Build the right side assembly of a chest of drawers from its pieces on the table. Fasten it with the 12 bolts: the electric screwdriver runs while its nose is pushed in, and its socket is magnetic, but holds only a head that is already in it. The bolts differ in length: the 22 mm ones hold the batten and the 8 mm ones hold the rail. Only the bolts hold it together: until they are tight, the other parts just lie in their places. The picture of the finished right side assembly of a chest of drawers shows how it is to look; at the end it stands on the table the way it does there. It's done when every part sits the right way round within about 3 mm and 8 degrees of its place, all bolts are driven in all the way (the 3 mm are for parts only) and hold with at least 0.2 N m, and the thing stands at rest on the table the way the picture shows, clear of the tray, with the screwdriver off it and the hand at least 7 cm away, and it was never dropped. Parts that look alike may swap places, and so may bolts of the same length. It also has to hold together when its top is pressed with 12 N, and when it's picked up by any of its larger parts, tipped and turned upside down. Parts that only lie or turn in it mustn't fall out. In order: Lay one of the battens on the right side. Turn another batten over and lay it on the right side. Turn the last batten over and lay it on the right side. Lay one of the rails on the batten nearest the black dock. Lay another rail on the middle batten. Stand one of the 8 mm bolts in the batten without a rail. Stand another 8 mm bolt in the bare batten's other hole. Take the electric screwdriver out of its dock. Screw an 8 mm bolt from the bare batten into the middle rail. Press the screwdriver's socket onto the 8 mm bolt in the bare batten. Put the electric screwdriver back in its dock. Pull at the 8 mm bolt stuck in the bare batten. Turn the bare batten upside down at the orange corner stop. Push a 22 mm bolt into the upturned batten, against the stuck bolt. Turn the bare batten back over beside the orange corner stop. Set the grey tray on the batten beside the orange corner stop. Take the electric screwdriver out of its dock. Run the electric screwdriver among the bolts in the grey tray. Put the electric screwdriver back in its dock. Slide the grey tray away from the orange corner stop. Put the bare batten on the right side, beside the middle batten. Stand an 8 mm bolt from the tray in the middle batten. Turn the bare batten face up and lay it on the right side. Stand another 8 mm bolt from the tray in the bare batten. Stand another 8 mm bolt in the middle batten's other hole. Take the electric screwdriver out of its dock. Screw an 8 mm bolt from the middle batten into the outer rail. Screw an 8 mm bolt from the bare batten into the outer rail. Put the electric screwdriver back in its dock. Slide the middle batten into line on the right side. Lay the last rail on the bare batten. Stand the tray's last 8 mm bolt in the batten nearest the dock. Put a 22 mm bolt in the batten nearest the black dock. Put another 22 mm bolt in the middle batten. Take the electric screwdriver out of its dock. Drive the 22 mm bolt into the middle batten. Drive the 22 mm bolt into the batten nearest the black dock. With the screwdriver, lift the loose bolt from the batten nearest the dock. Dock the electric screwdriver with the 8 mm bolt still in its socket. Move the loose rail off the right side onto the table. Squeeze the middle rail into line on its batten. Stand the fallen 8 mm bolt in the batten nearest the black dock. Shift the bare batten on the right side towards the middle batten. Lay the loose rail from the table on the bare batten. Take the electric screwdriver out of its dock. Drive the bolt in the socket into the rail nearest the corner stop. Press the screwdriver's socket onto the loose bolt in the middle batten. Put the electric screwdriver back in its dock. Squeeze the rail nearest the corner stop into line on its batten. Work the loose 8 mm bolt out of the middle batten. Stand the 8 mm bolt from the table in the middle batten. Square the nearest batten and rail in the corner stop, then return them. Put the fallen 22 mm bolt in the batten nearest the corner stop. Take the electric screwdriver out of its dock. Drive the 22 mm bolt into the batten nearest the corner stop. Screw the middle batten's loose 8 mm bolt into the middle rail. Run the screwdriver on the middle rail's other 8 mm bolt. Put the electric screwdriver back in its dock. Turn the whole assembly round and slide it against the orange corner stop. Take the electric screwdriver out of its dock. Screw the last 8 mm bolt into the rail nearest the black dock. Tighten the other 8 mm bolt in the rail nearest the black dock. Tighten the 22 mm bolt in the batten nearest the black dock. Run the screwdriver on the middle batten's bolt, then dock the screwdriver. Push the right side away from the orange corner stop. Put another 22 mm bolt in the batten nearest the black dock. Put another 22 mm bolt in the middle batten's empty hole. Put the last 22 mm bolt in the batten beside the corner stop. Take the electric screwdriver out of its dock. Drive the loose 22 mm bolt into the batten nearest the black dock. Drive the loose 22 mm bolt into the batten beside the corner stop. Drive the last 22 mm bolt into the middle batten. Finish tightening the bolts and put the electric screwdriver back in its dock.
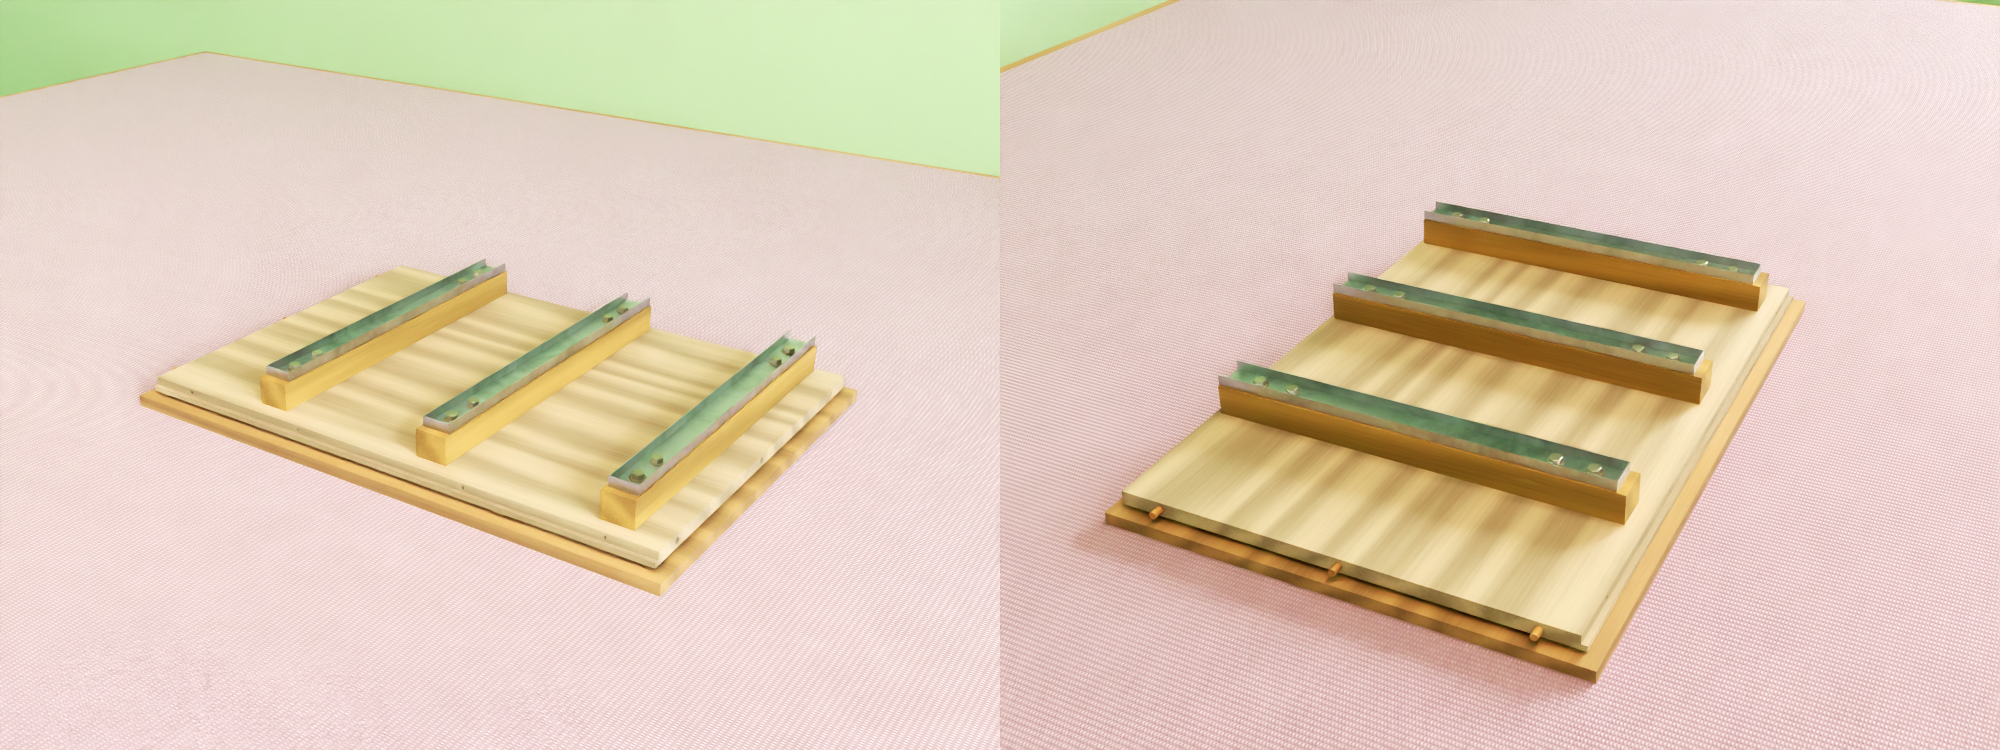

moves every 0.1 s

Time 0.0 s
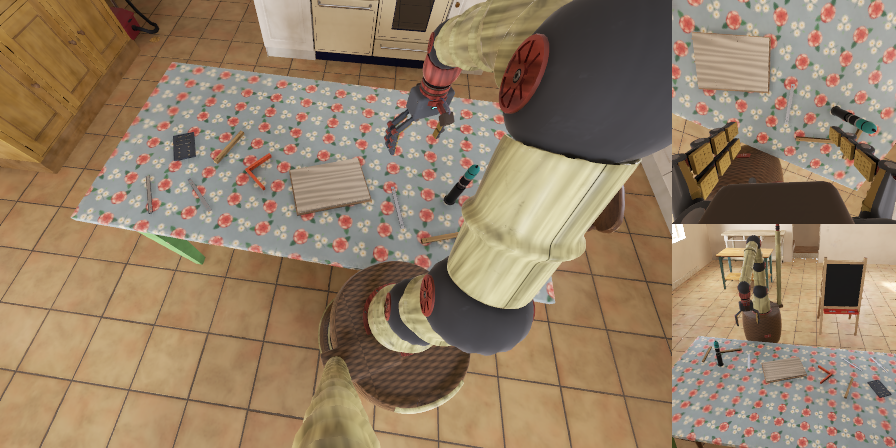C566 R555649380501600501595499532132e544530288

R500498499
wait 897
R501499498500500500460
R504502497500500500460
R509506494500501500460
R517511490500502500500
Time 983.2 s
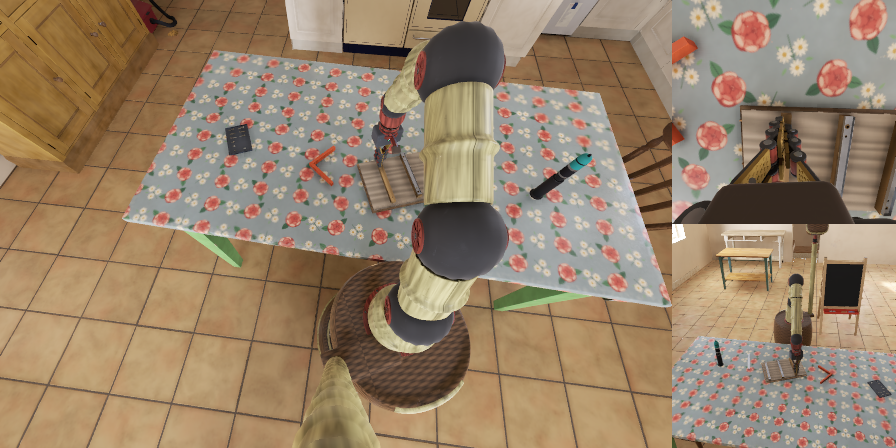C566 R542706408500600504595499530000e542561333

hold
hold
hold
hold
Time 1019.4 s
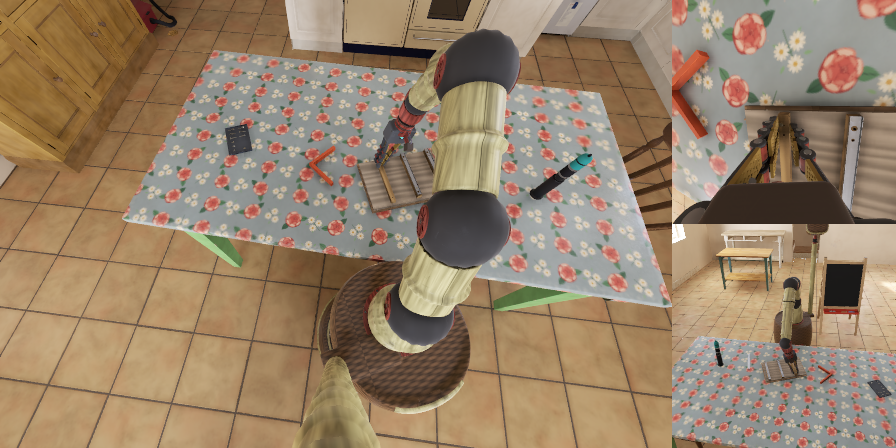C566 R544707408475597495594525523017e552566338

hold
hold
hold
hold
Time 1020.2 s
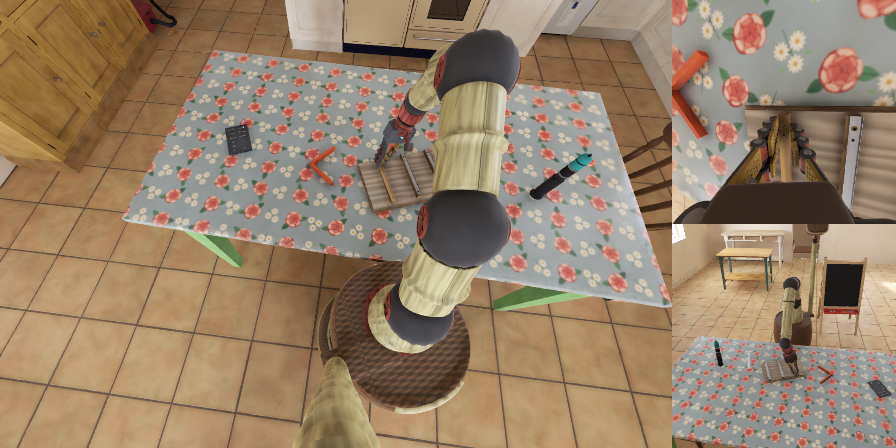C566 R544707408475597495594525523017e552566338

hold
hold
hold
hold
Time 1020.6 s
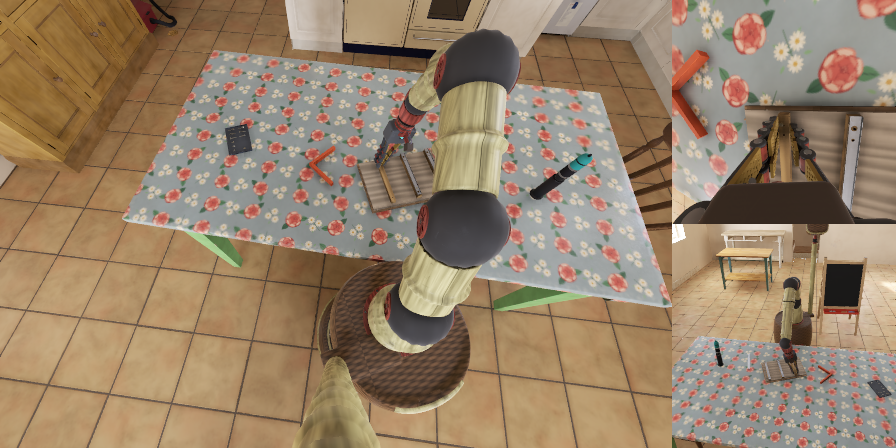C566 R544707408475597495594525523017e552566338

hold
hold
hold
hold
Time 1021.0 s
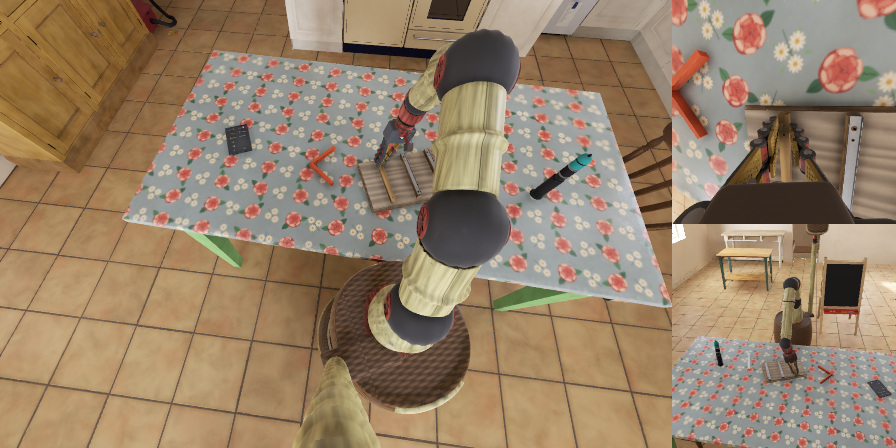C566 R544707408475597495594525523017e552566338

hold
hold
hold
hold
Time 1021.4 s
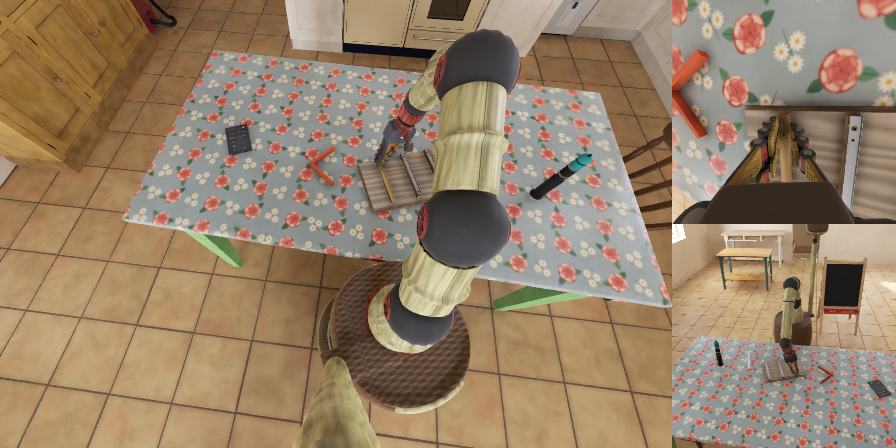C566 R544707408475597495594525523017e552566338

hold
hold
hold
hold
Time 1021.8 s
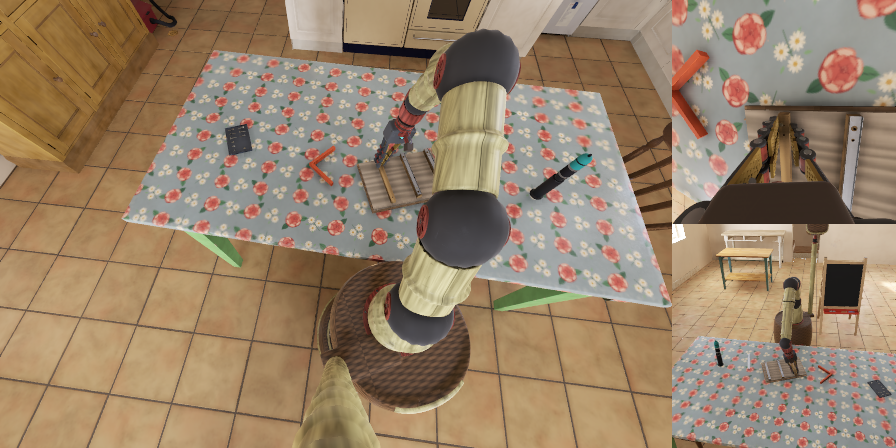C566 R544707408475597495594525523017e552566338

hold
hold
hold
R499498499500500500515
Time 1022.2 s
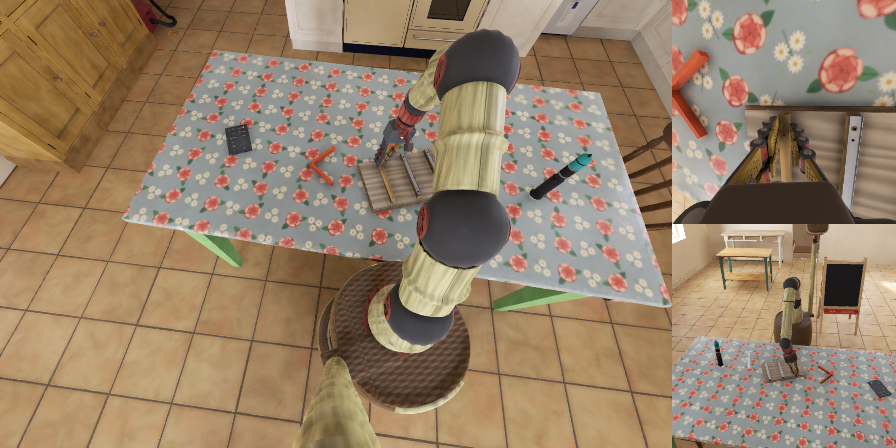C566 R544707408475597495594525522017e552566338

R499498499500500500504
hold
hold
hold
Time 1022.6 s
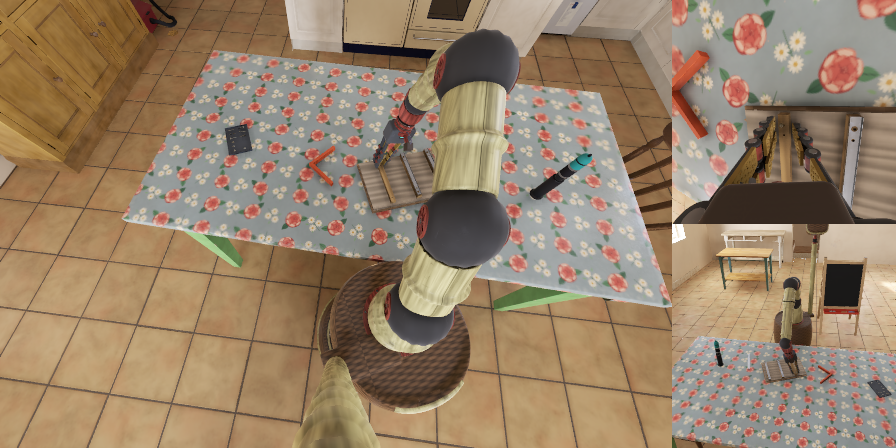C566 R544707408475597495594525522021e551566338

R500499499
hold
hold
hold
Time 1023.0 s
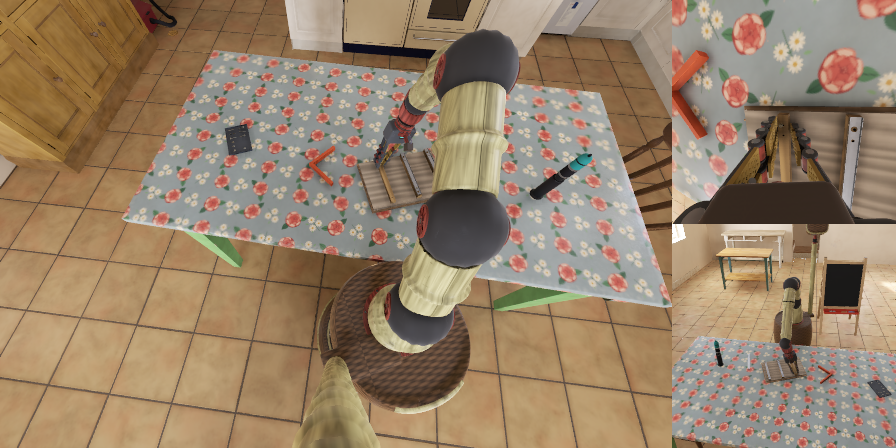C566 R544708409475597495594525522021e552566339

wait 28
R500497499
hold
hold
hold
hold
R500497499
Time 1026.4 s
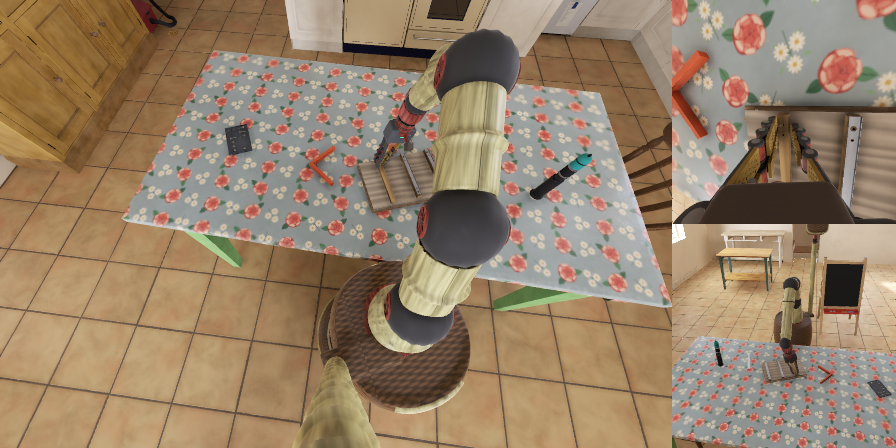C566 R544707409475597495594525522021e552566338

hold
hold
R499499499
hold
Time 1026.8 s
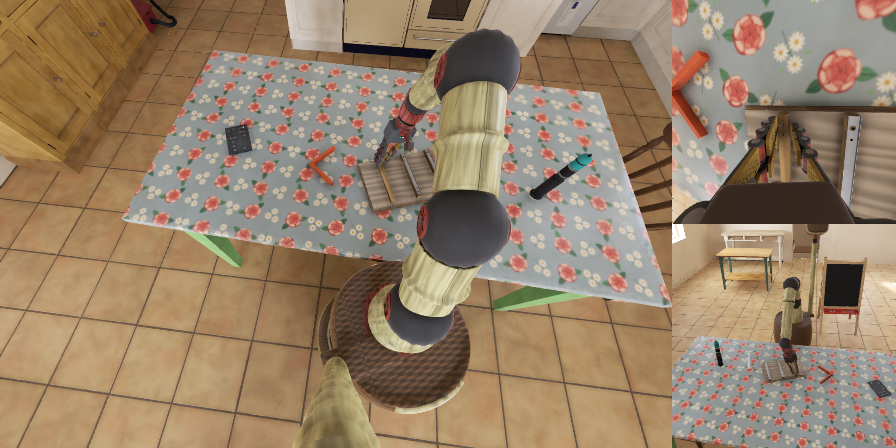C566 R544707409475597495594525522021e552566338

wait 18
R500498499500500500492
hold
hold
hold
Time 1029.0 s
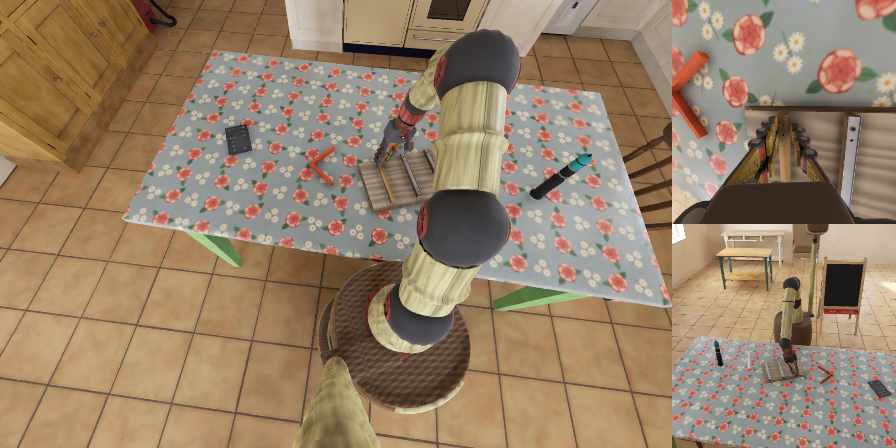C566 R544707409475597494594525522017e552566338

hold
hold
hold
R499498499500500500496
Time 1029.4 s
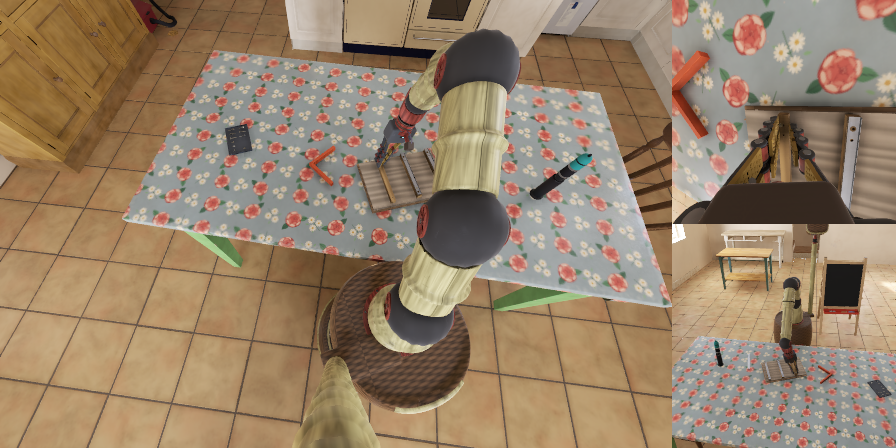C566 R544707409475597494594525523015e552566339

hold
hold
hold
hold
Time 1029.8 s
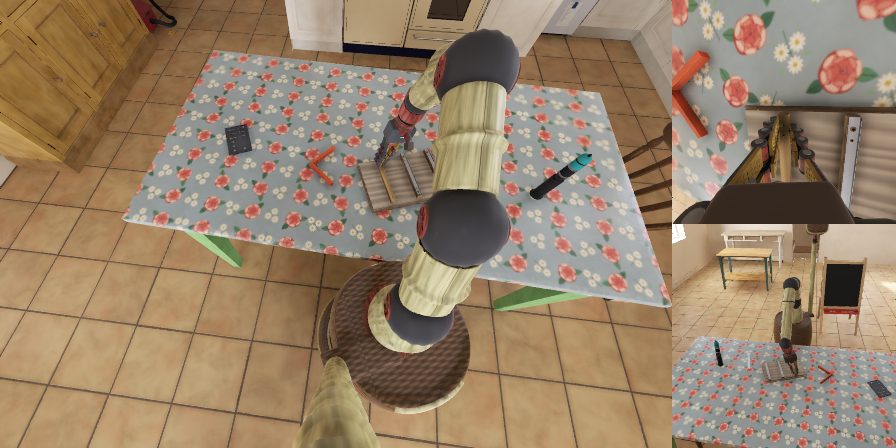C566 R544707409475597494594525523015e552566339

hold
hold
hold
hold
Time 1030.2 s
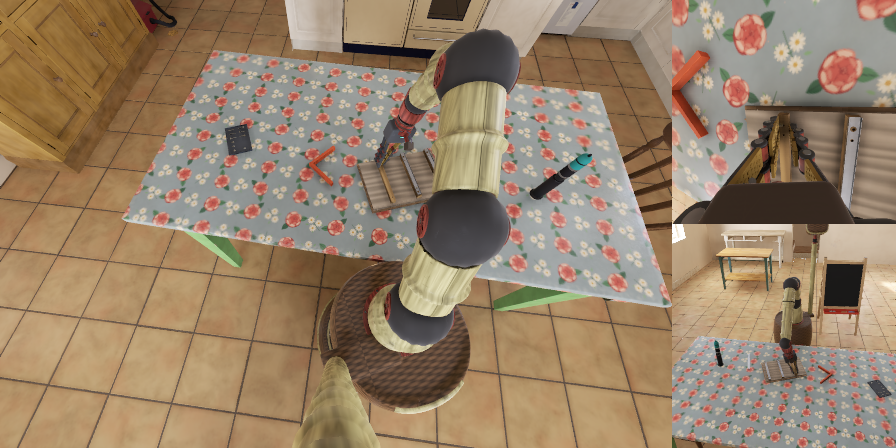C566 R544707409475597494594525523015e552566339

hold
hold
hold
hold
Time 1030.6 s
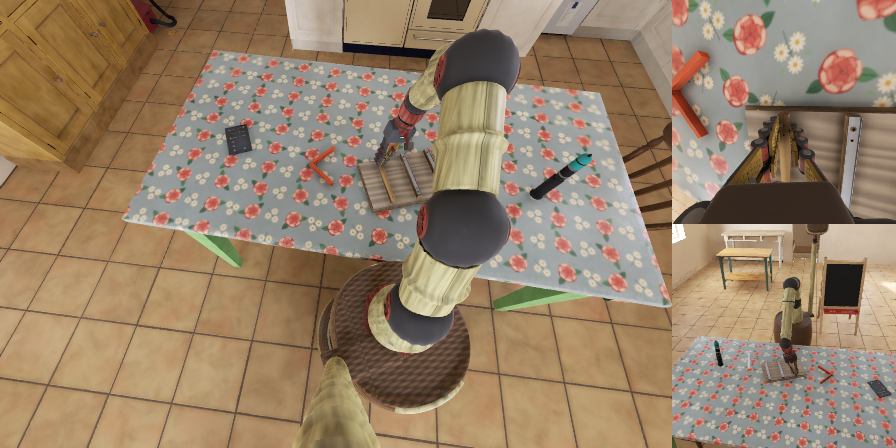C566 R544707409475597494594525523015e552566339

hold
hold
hold
hold
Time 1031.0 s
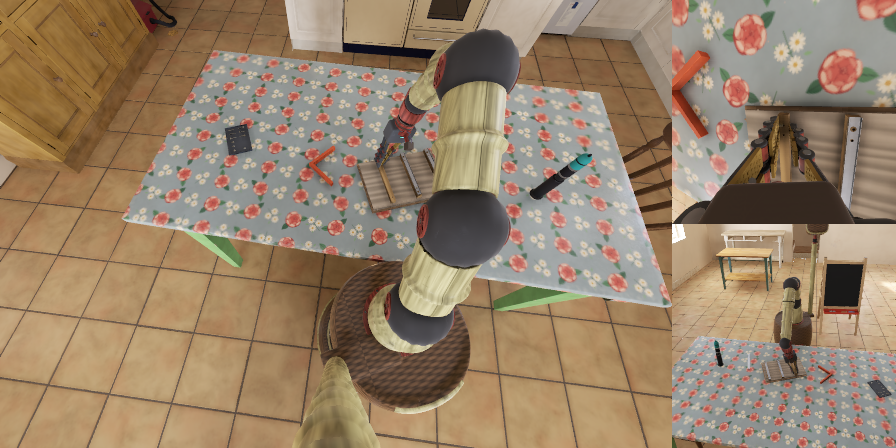C566 R544707409475597494594525523015e552566339

hold
hold
hold
hold
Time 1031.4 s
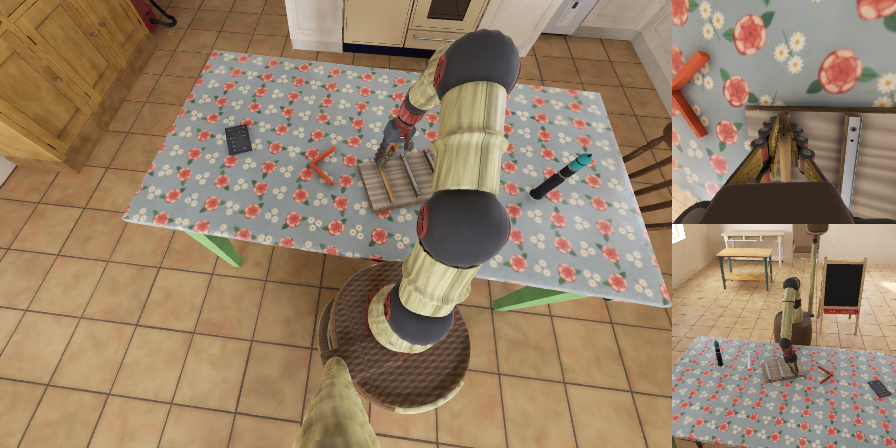C566 R544707409475597494594525523015e552566339

hold
hold
hold
hold
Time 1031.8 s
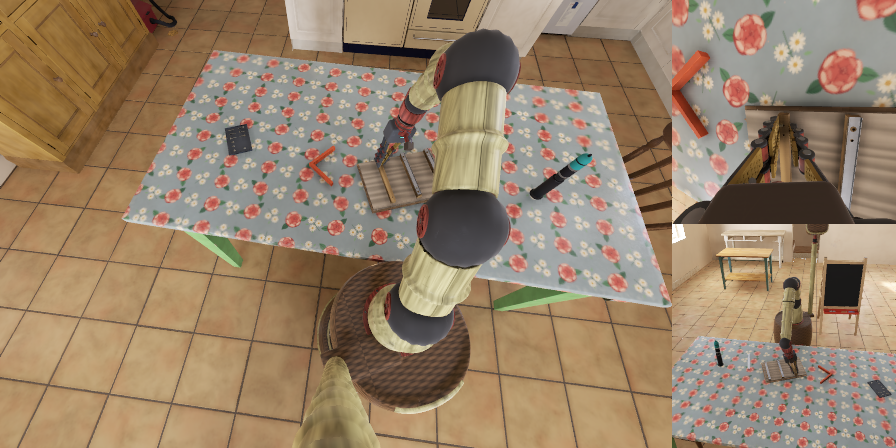C566 R544707409475597494594525523015e552566339

hold
hold
hold
hold
